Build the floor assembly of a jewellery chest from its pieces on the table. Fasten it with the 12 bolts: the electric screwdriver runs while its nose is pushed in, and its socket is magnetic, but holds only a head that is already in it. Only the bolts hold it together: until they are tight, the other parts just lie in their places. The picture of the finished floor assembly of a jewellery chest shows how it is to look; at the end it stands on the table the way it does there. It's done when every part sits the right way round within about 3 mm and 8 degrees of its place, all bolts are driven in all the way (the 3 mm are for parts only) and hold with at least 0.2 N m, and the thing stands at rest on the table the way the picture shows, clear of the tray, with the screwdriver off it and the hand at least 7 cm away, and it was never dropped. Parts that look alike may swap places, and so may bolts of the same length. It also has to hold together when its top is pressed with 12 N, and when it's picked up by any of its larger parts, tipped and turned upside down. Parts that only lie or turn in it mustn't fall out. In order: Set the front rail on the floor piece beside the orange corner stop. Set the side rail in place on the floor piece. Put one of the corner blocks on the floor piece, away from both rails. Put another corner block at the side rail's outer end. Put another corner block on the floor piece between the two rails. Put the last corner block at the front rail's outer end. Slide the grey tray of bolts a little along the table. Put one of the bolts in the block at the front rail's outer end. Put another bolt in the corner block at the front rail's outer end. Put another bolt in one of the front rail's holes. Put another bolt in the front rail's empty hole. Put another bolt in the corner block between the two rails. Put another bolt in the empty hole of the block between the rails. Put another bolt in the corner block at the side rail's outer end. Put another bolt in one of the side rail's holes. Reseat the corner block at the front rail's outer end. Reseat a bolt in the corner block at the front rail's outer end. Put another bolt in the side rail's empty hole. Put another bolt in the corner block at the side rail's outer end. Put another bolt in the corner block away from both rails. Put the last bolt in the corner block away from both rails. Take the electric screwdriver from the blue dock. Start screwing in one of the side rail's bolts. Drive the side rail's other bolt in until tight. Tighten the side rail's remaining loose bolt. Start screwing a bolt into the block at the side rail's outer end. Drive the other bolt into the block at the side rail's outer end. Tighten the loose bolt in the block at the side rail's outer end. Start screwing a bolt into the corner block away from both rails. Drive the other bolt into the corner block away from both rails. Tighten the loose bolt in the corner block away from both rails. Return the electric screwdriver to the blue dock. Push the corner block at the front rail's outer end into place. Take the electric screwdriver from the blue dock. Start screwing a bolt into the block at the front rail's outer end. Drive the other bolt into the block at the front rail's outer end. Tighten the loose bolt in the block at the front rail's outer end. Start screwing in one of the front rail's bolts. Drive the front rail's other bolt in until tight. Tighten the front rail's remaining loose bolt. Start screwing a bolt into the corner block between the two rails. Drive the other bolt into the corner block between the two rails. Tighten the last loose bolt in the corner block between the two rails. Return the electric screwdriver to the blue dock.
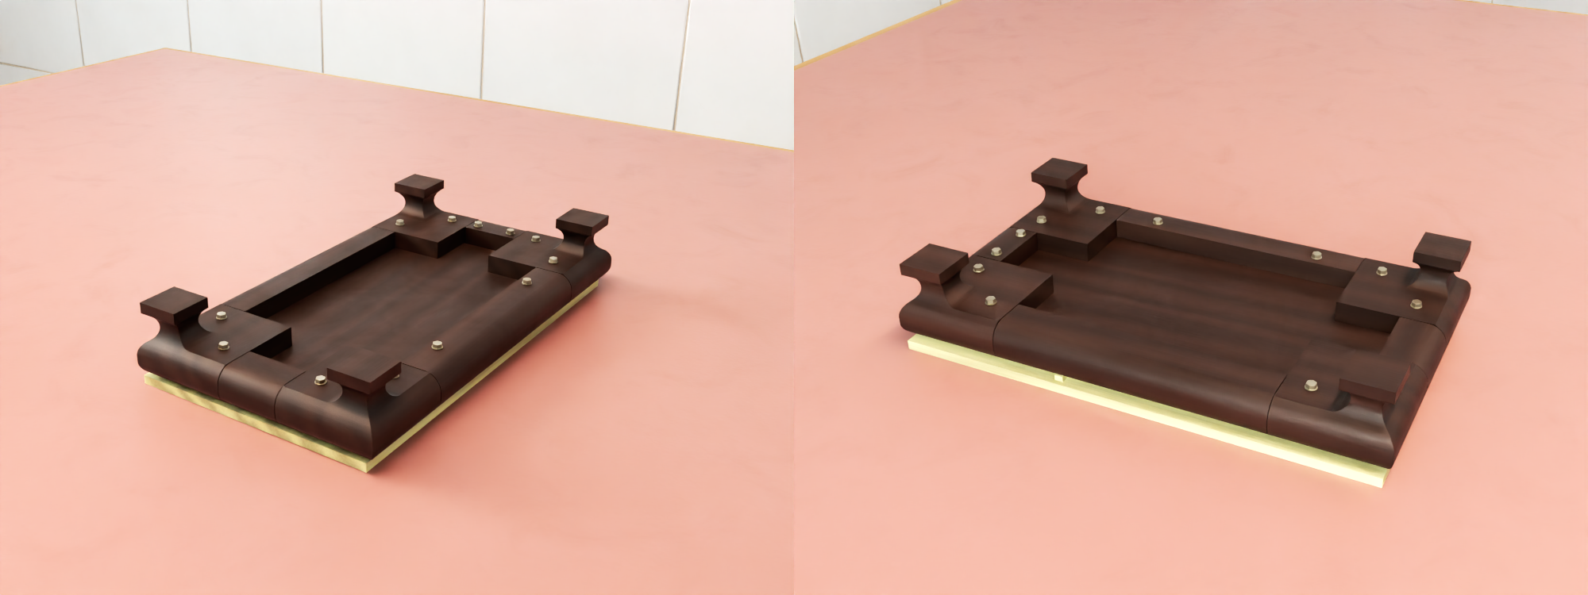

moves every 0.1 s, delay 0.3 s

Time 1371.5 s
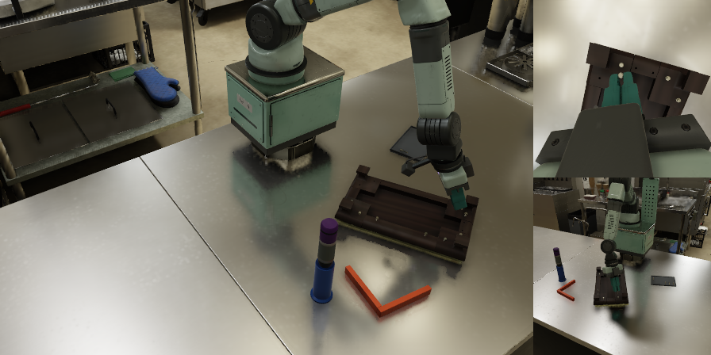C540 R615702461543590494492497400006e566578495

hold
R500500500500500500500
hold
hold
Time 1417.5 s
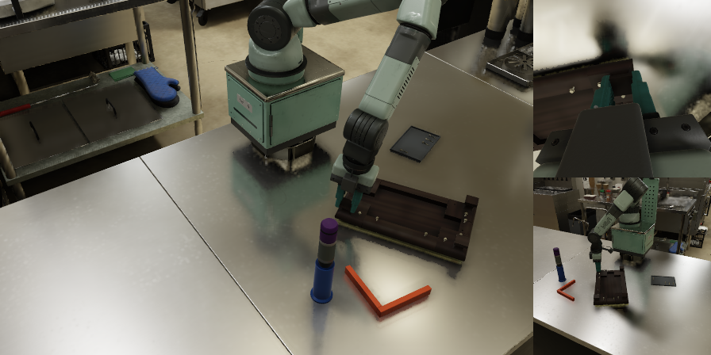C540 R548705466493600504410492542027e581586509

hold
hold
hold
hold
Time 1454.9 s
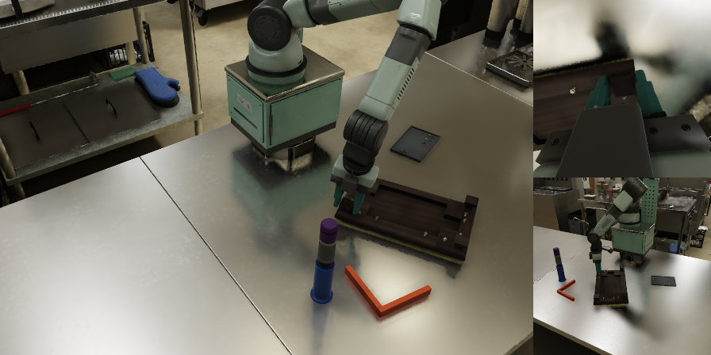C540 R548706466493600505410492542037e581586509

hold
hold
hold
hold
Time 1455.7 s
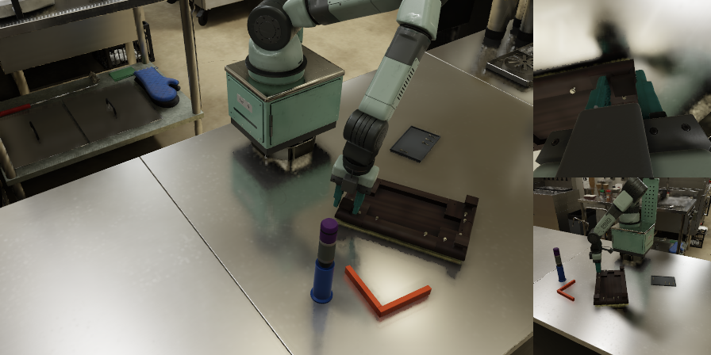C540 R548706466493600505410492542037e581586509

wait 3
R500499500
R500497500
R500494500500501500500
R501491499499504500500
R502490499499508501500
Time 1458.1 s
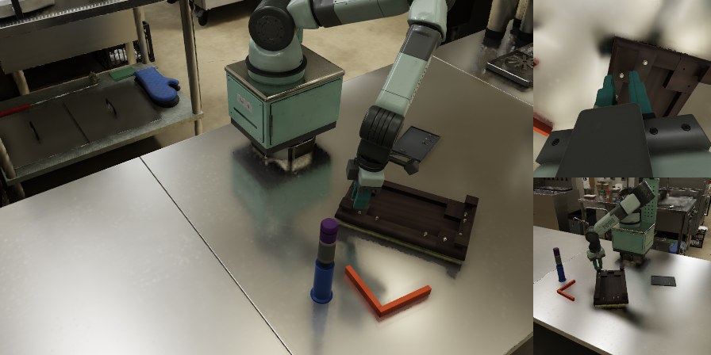C540 R555700464493599511511490599021e587594516

R502503499500512501500
R501502499499506500500
R501501500500502500500
hold
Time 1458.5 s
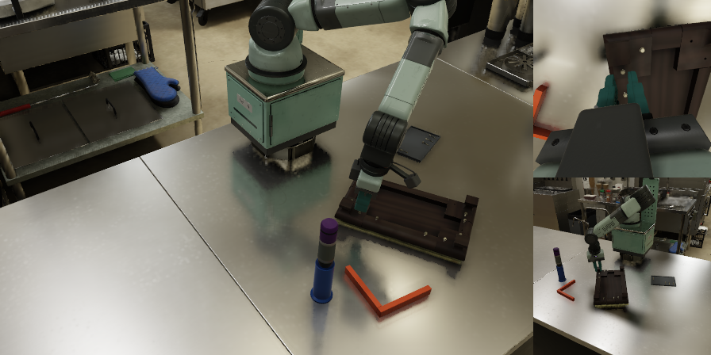C540 R557702463493599513540491591017e588597516

R500500500500500500500
hold
hold
hold
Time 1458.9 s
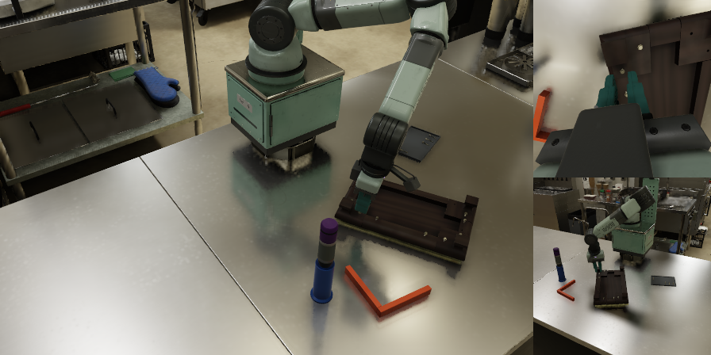C540 R557702463494599513543491590017e588597516

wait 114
R499501500500500500503
R499503501499500500500
R499506502499500501497
R499509502499500501500
R499509502499501501492e504509502
R499509502
R500508501
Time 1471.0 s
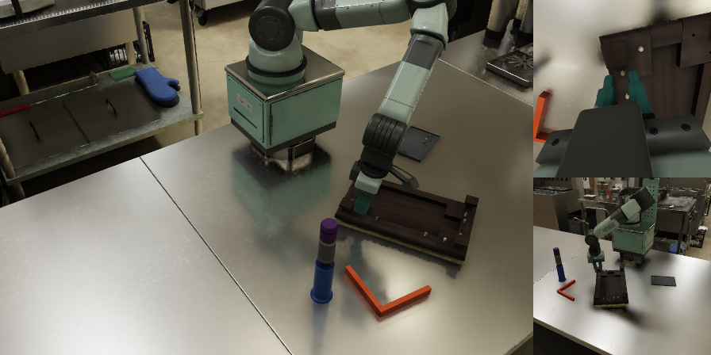C540 R556705463493599511543493590020e589598516

R500506500
R500504501
hold
hold
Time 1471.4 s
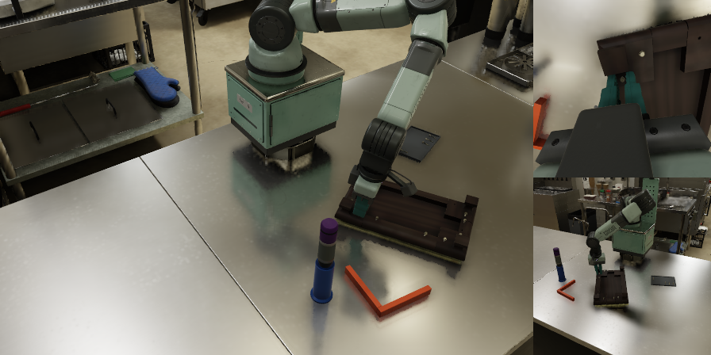C540 R556708464493599511544493590012e590601516

hold
R500500500500500500487
hold
hold
hold
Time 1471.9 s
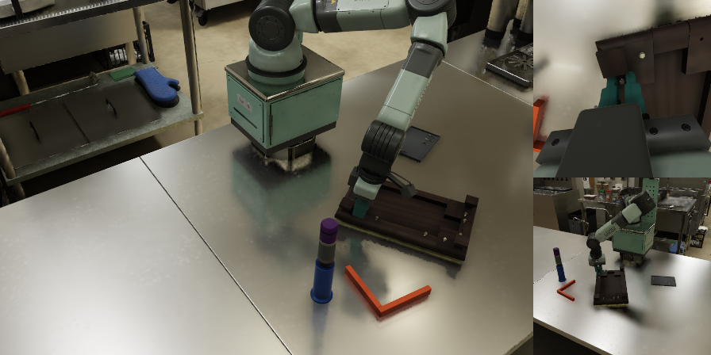C540 R556709464493599511544493590007e590602516

hold
hold
hold
hold
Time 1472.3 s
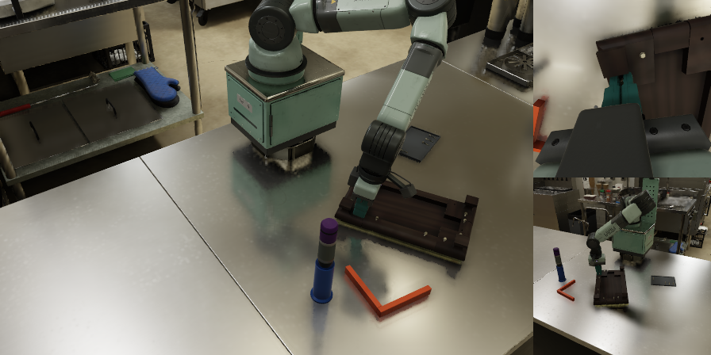C540 R556709464492599511544494590006e590602516

hold
hold
R500500500500498499500
R500500500500494499500
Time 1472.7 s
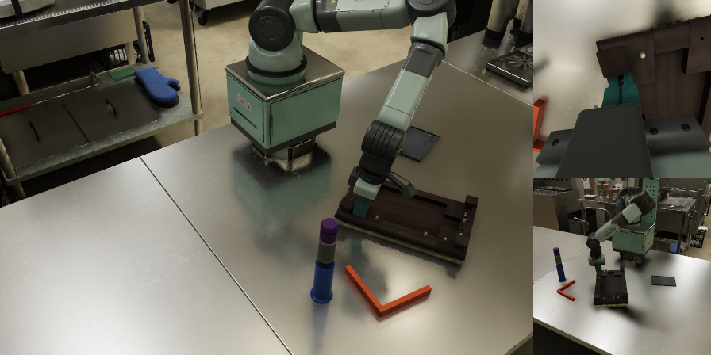C540 R556709464492599511544494590006e590602516

R500500500500491499500
R500500500501488499500
R500500500501486498500
R500500500501485498500e499499499
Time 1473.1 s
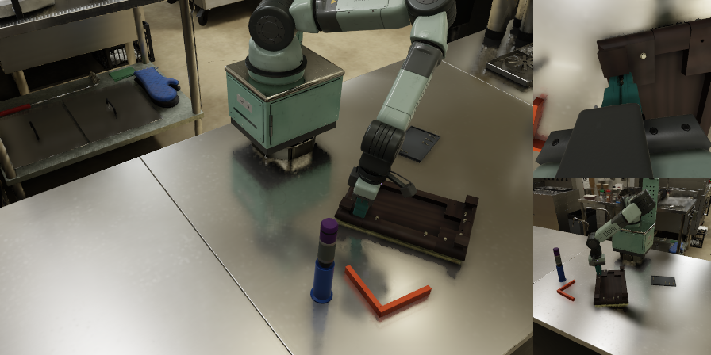C540 R556709464493599510539493592006e590601516

R500500500501484498500
R500500500501484498500
R500500500501484498500
R500500500502484499500
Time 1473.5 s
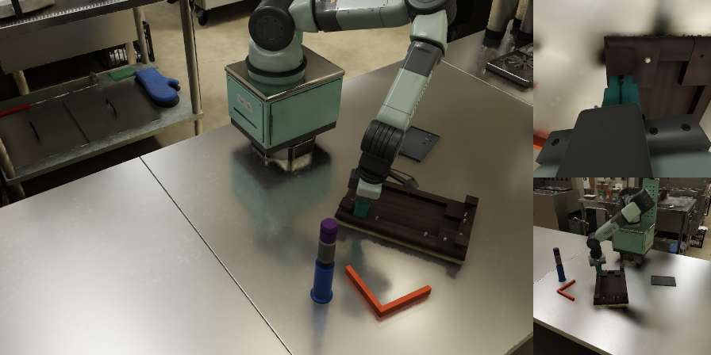C540 R556709464493599510518491598006e589600516

R500500500502484499500
R500501500501485498500e500500499
R500501500500488498500
R500501500500491499500
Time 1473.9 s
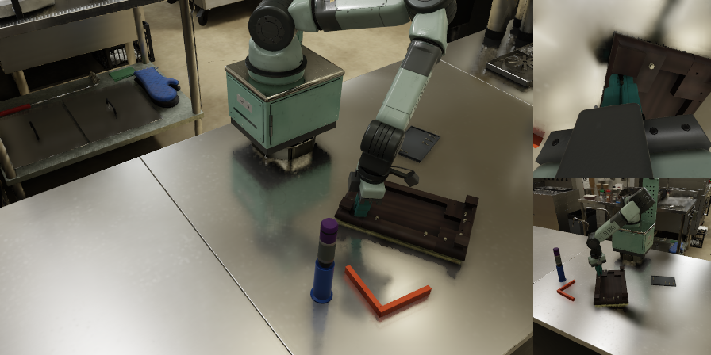C540 R556709464493599511491488599006e588598514

R500501500501494500500
R500500500501497500500
hold
hold
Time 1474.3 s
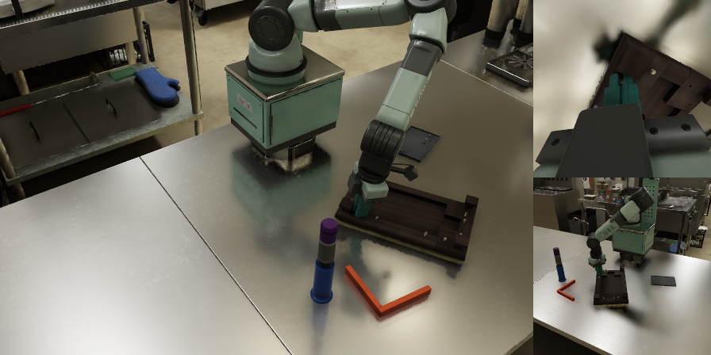C540 R556709464493599510477488597006e588598514

hold
hold
hold
hold
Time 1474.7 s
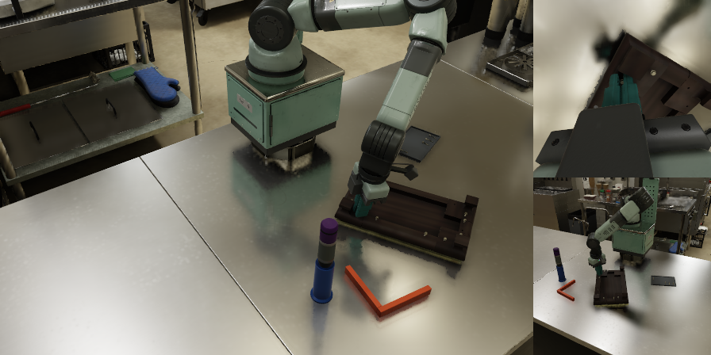C540 R556709464493599511476488596006e588598514

hold
hold
hold
hold
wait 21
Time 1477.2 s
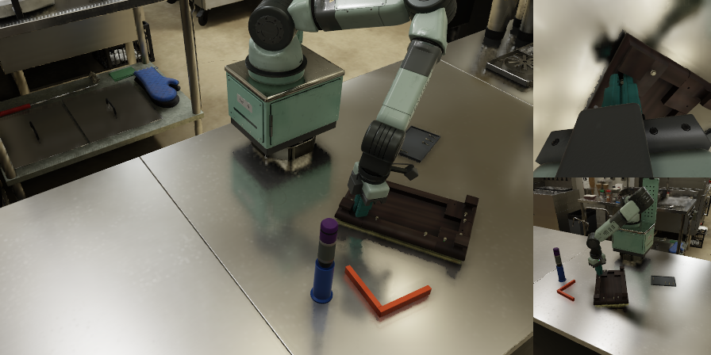C540 R556709464493599511476488596006e588598514

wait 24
R500500500499503500500
R500500500499507501500
R500500500499511501500
R500500500500498500500
hold
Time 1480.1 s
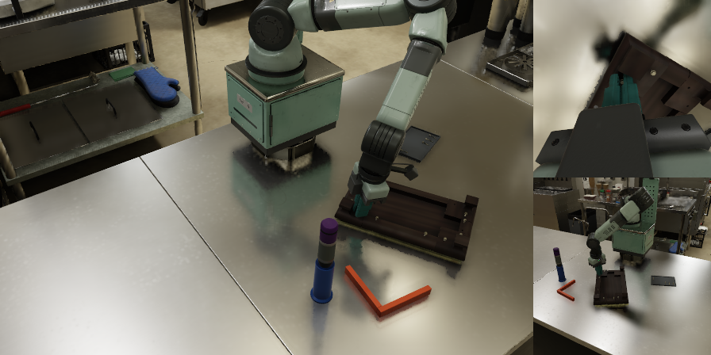C540 R556709464493599510481488597006e588598514

hold
hold
hold
hold
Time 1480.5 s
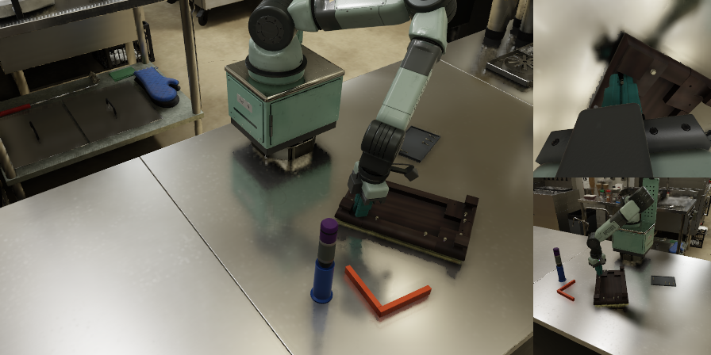C540 R556709464493599510479488597006e588598514

hold
hold
hold
hold
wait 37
